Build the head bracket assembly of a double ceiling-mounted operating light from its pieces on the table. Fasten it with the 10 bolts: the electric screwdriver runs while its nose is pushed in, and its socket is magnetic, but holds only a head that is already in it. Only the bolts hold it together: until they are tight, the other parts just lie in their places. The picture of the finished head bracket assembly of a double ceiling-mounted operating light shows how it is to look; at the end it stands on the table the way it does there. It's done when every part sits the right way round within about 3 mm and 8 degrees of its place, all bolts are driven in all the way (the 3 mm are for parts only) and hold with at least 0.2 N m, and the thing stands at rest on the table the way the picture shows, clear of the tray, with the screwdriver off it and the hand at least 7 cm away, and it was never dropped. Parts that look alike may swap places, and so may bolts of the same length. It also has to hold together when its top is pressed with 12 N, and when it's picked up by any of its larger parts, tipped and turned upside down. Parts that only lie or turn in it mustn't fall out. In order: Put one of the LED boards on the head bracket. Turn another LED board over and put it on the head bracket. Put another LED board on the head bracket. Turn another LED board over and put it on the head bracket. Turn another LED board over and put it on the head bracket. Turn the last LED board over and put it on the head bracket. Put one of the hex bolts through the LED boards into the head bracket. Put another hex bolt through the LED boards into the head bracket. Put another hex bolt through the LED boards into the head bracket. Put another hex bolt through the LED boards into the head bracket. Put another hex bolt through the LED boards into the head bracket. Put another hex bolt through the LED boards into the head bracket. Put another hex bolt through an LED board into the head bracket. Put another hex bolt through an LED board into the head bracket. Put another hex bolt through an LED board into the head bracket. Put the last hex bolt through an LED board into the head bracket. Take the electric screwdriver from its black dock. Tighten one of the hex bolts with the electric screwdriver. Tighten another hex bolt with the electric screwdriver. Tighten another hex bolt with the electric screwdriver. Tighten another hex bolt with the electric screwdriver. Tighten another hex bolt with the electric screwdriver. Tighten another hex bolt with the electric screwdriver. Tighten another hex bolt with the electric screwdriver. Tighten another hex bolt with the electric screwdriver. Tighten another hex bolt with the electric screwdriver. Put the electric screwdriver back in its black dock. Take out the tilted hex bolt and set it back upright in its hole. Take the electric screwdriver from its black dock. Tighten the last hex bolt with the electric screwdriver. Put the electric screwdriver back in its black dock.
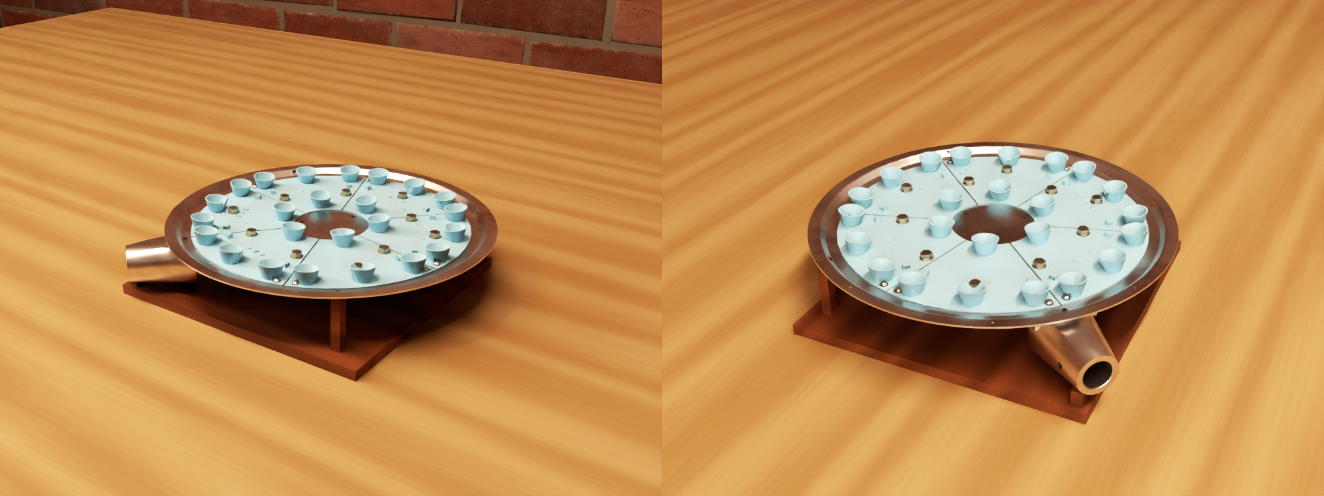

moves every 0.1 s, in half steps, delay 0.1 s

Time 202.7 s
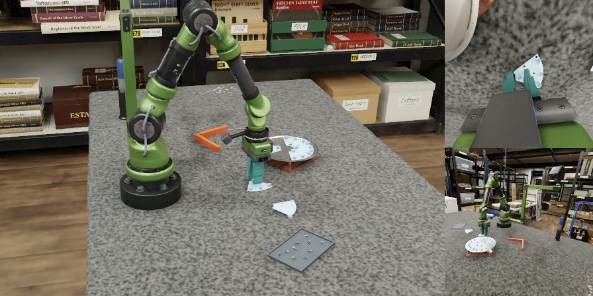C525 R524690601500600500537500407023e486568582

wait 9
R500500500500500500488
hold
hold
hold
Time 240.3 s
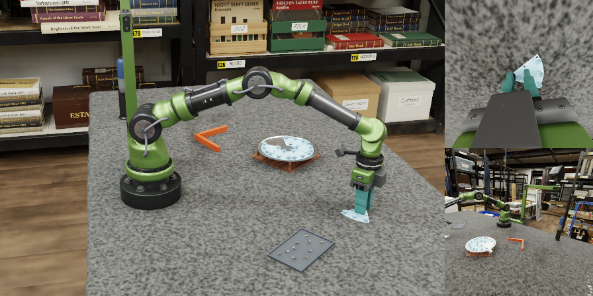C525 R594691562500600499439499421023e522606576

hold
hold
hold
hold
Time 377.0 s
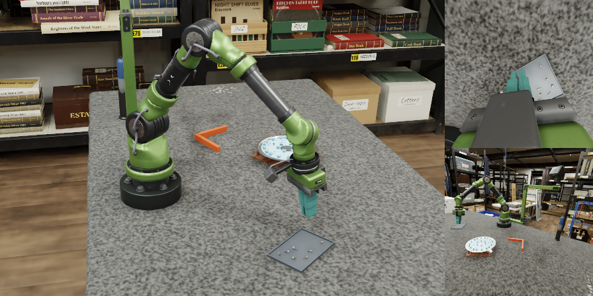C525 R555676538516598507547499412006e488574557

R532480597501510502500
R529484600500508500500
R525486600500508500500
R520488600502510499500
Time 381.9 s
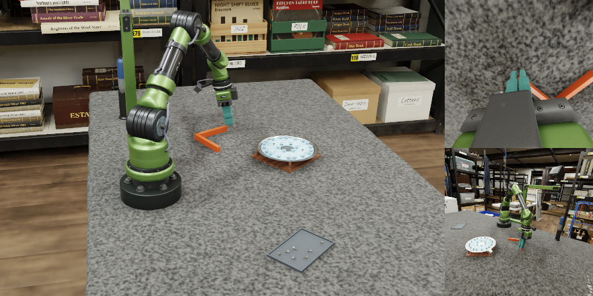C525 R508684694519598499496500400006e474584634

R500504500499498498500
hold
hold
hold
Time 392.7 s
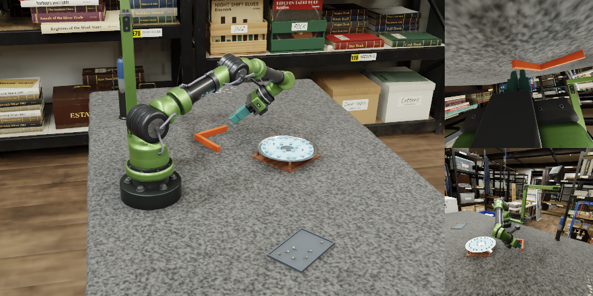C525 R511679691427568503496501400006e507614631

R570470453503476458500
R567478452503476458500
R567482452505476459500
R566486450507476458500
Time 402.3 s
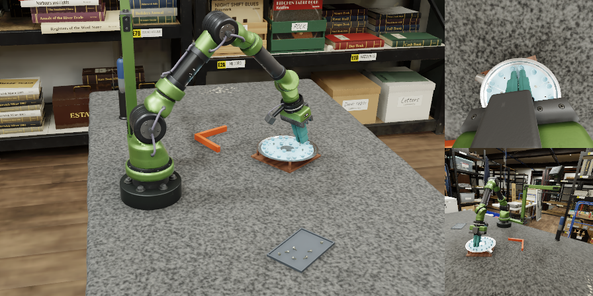C525 R565679648530593521562497422006e498578599

hold
R500500500500498500500
hold
hold
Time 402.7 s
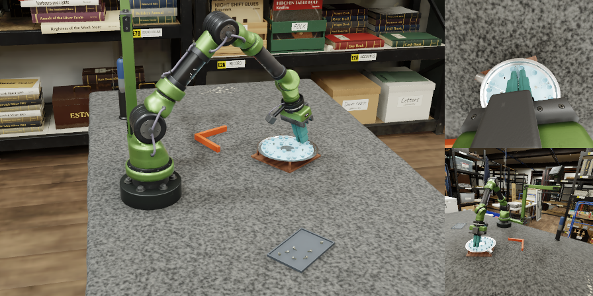C525 R565679648529593521564497423006e499578599

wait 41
R500502500
R500504500
R500506500
R500506500
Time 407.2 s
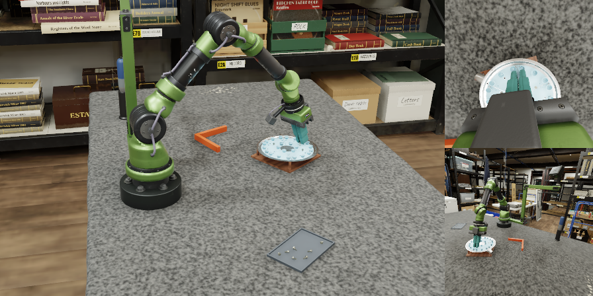C525 R565679648529593521564497423006e499578599

R500504500
R500502500
R500502500
R500502500
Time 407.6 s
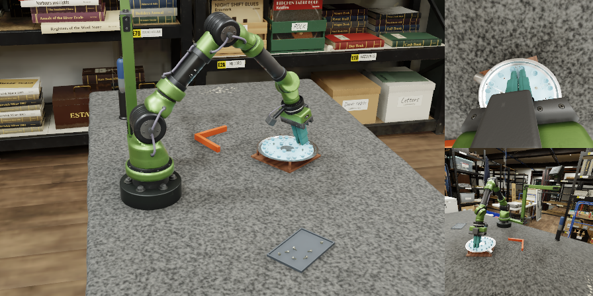C525 R565680648529593521564497423006e499579599

R500502500
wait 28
R500500500500500500506
hold
hold
hold
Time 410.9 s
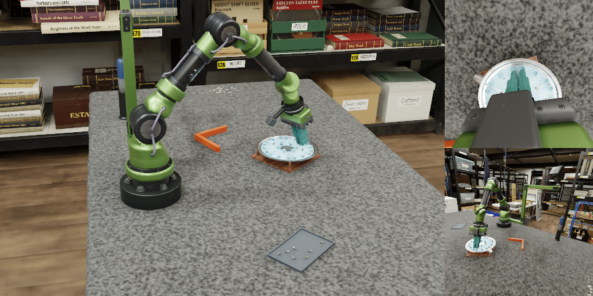C525 R565681648529593521564497423006e499579599

hold
hold
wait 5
Re495498509
hold
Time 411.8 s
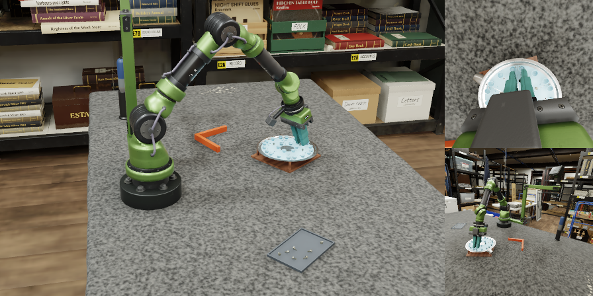C525 R565681648529593521564497423012e499579599

hold
hold
R500500500
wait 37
R500498500
R500488500
R501474497500502500500
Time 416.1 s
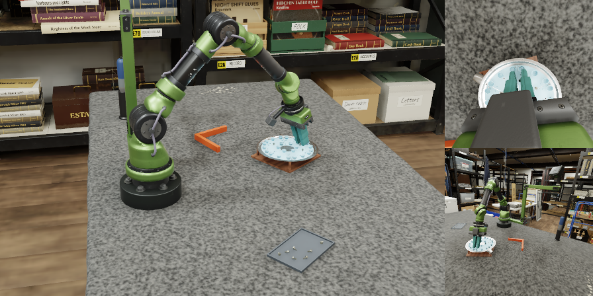C525 R565680648529593521564497423012e499579600

R507460484500510500500
R513452467498522501500
R521450438499540503500
R526458412500558504500
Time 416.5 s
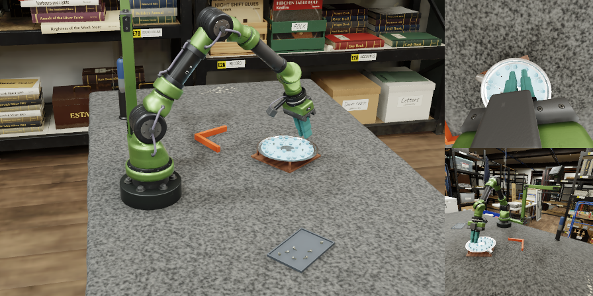C525 R567671643531593516555496416012e495575599

R528472396500566504500
R526484393498568505500
R522492388500568504500
R520496387500568504500
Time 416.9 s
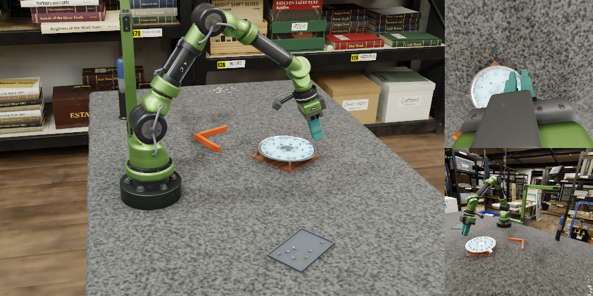C525 R573665620532595500508497400012e491572597

R513500387500568504500
R508502389501568504500
R503504387501568504500
R498506387502568506500
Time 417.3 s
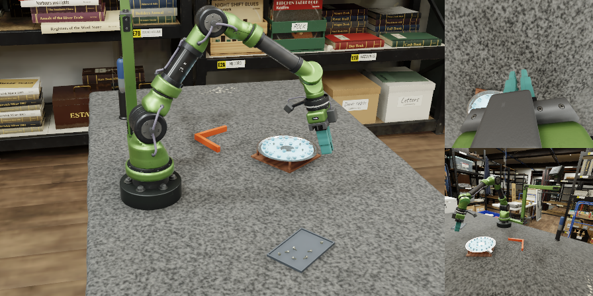C525 R575665596525596486458498409012e492573596

R496508387503568503500
R493508391503568503500
R488508393503568503500
R483508393504568500500
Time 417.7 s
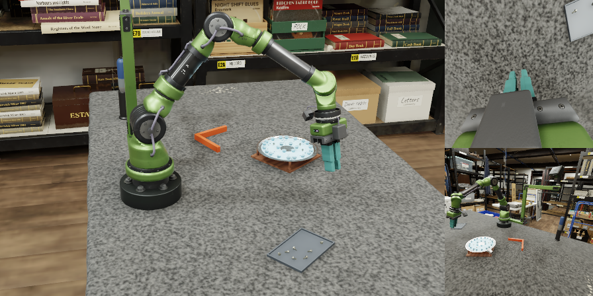C525 R574667571513597479418498442012e497575593

R480508394504568500500
R475510398504568500500
R471514400504568500500
R468518399504568499500
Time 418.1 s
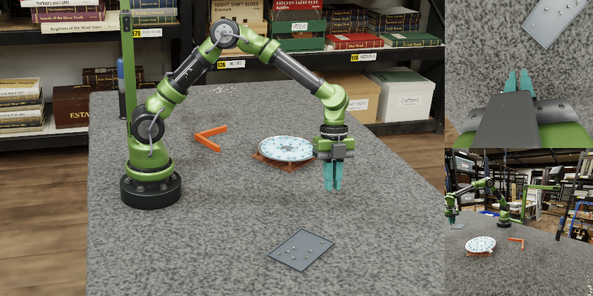C525 R569669549501598478400499491012e502579587

R468524403504568499500
R468532409504566499500
R469546422504558499500
R472554436501548497500
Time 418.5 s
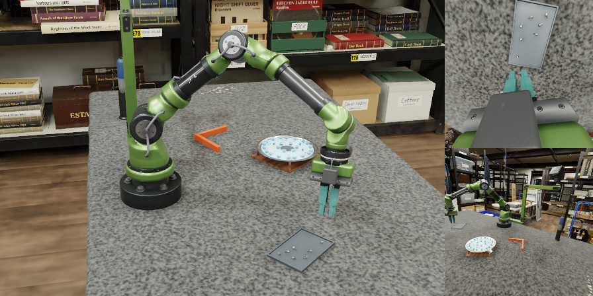C525 R562675528492598483409499540012e508585579

R483550462501532497500
R493540481500514500500e512518480
R498522494500504500500
R500506500
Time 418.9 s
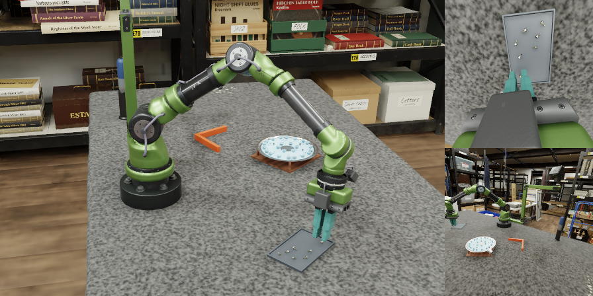C525 R559685521489598486418499558012e513591573

hold
R500500500
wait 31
R500502500500496500500
R500504500500488500500
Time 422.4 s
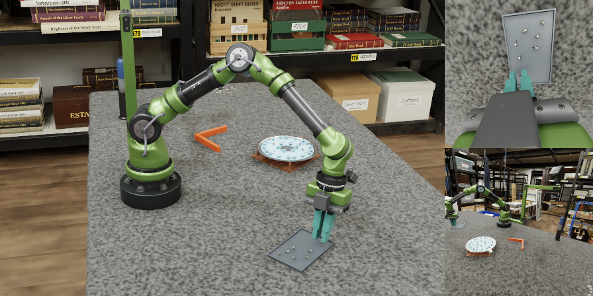C525 R559685521490599486418500558012e513591573

R499504498500480500500
R499506498500478500500
R500508500500482500500
R502510499500490500500
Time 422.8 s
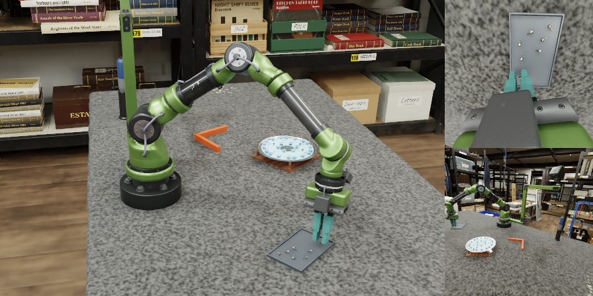C525 R559687521492599485411500546012e512590572

R500512500
R500512500
R500508500
R500504500
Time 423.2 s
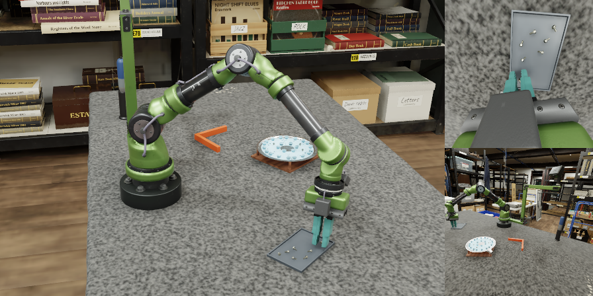C525 R559689520492599485410500543012e513591572

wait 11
R500500500500500500497
hold
hold
hold
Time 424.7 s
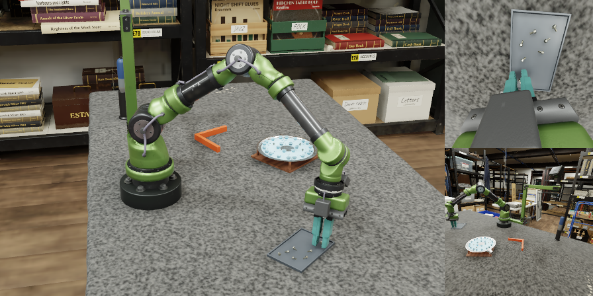C525 R559689520492599485410500543012e513591572

R500500500500500500497
hold
hold
hold
hold
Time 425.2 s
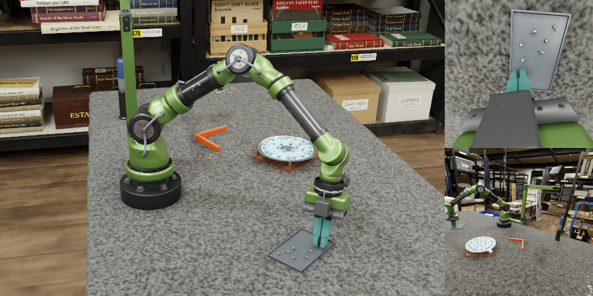C525 R559689520492599485410500543006e513591572

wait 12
R500498500
R500488500
R503474503500498500500
R512460519500494500500
R519452538500488500500
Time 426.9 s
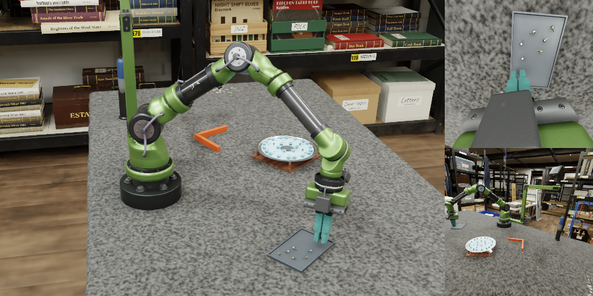C525 R559686521492599485409500542006e512590572

R525454563500480500500
R529460583500474500500
R529470596500472500500
R528478599500470500500
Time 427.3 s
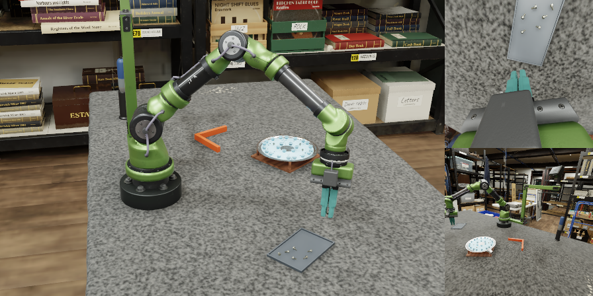C525 R565676536495599483404500527006e508585579

R523484601500470500500
R516486601500470500500
R513490603501470502500
R510492601501470502500
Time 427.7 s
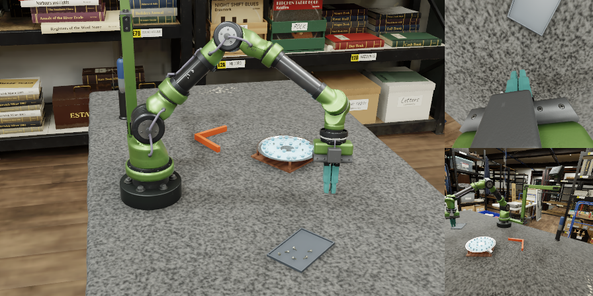C525 R569673558499598483400500505006e504581588

R506494603500470500500
R503496604500470500500
R499496606500472500500
R494498605500472500500
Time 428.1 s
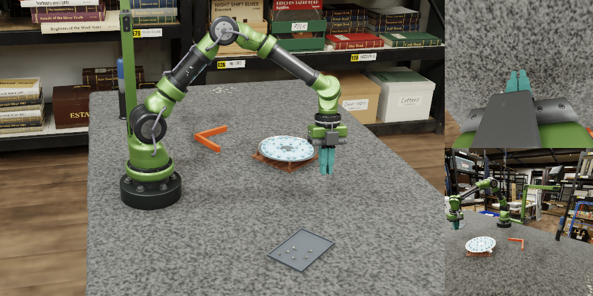C525 R571671581503598483402500482006e501579596

R489498603502470499500
R485496603502470499500
R480494602500470500500
R475494600501470502500
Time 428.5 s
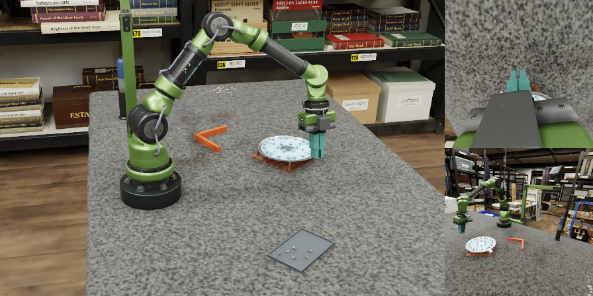C525 R568670604507598484408500461006e496578603

R471496602501470502500
R471496600500472500500
R466498599500472500500
R464500598500470500500
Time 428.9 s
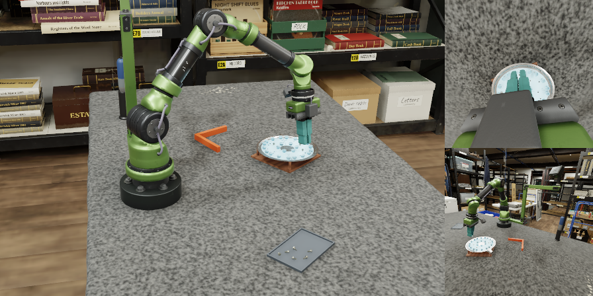C525 R562670625510598486419500441006e492577610

R459500598502470499500
R454500596502470499500
R451500593500470500500
R448500592500470500500
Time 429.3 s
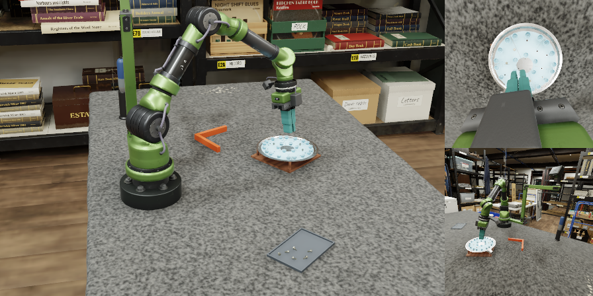C525 R552670647513598489434500424006e487577616

R443500589501470502500
R440502586501470502500
R436504582500470500500
R430506579500470500500
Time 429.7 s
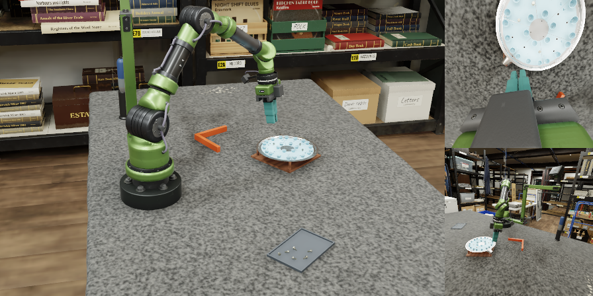C525 R540670666515599492453500412006e482578621

R429510576500472500500
R428514574500472500500
R427518570502470499500
R423522567502470499500
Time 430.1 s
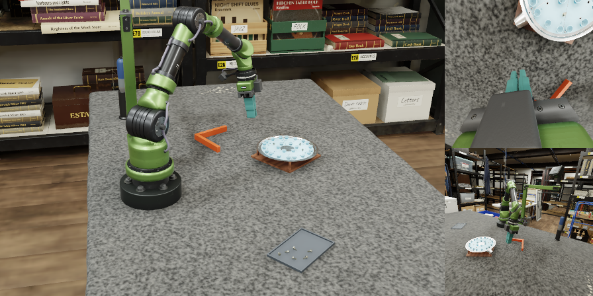C525 R524672682517599495474500403006e477579627

R430532556500474500500
R439540541501478502500e496518523
R460540524501486502500
R480532510500492500500
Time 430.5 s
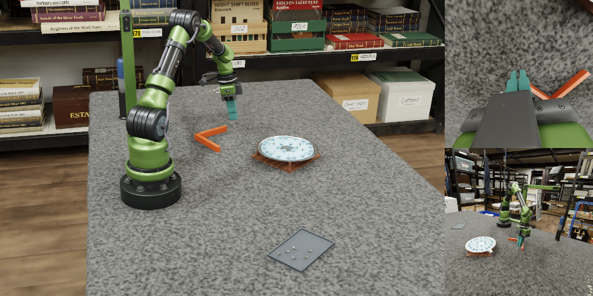C525 R510680693517599498492500400006e474582632

R491520504
hold
hold
hold
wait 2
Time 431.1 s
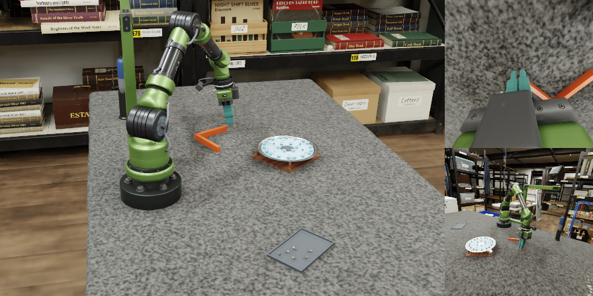C525 R508683694517599499494500400006e474584634

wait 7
R500502500
R499506498501502502500
R497512497500502506500
R497512497
R499508498500500504500
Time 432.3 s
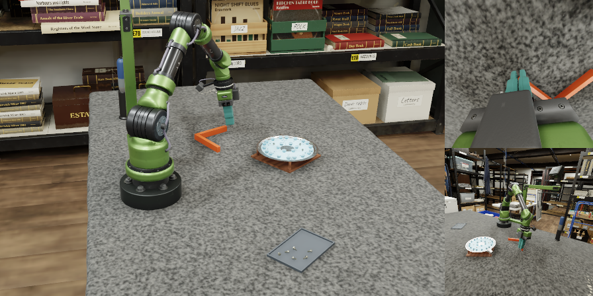C525 R508684694515599499493500400006e474584634

hold
R499500498
hold
hold
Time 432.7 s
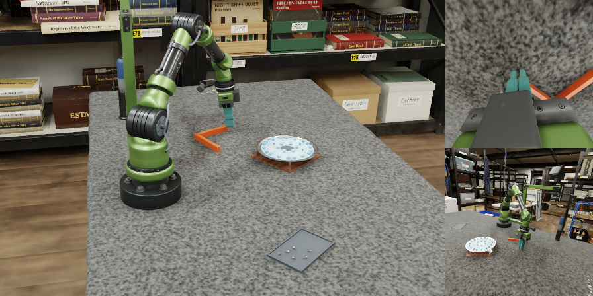C525 R508685693513599499493500400006e475585634

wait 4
R501502502
hold
hold
hold
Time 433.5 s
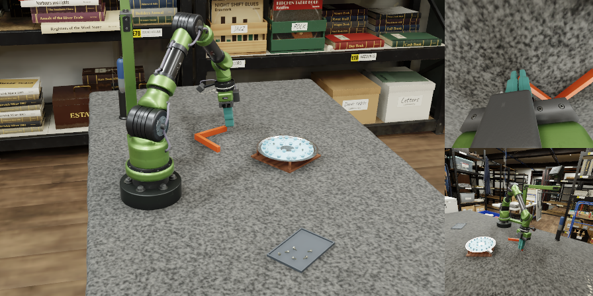C525 R508685694513599499493500400006e475585634

hold
hold
hold
hold
R500502500500500500504
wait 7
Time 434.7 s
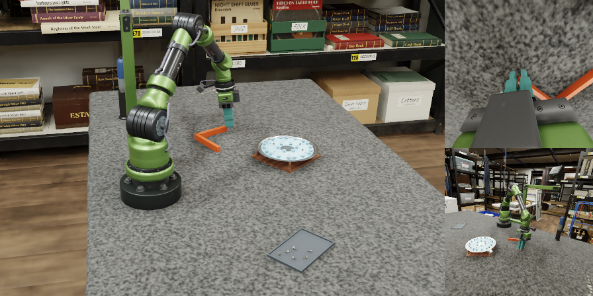C525 R508686694513599499493500400010e475585634

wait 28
R500494500501500502500
R500488500500500506503
R502490499500500517500
R502496499502500527500
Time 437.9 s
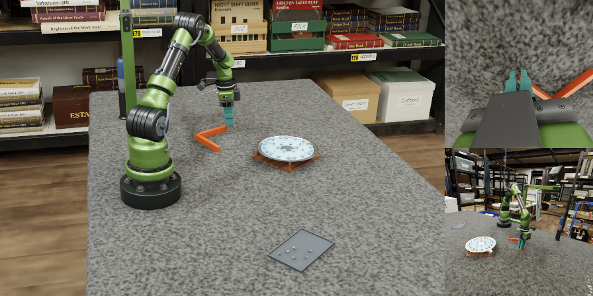C525 R508684694509600499493500400010e476585634

R502500499502500532500
R503500501503498533500
R502502499503498533500
R502504499503498533500
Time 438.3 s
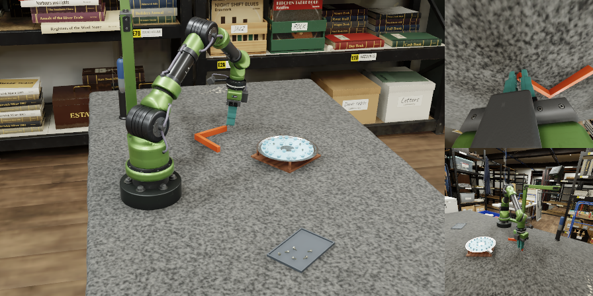C525 R508684693485599500494500400013e485588632

R500504500503500535500
R500502500503500535500
R500502500503498533500
R500504500501498534500
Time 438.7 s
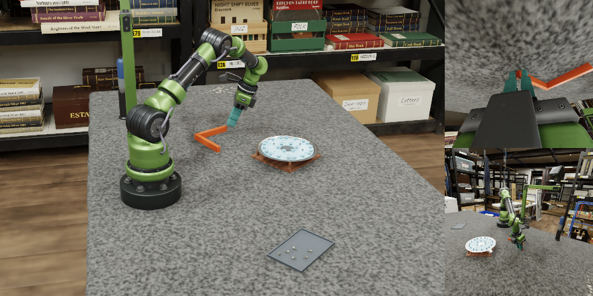C525 R508684693461592502495500400013e495596631

R500504500501500534500
R500504500503500533500
R500504500503500533500
R500504500501498534500
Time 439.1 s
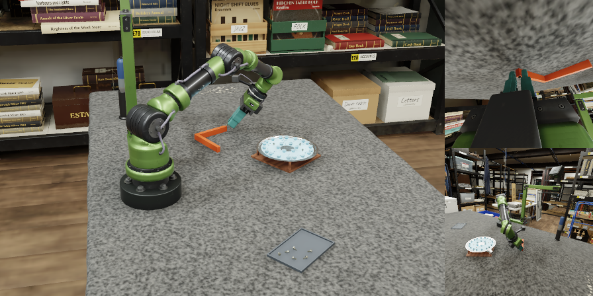C525 R508685693438579503496500400013e503608632

R500504500502498532500
R498506501502500527500
R497508499501500519500
R496510500499500509500
